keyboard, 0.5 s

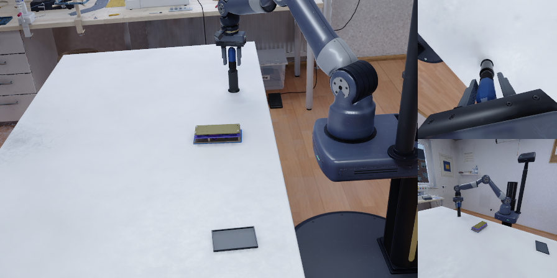R 34 775 1901, 0 100 0, -96 0 30, 46. Base. Camera 900, -4 51 86, 100 8 0

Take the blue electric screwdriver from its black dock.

> f2 x40
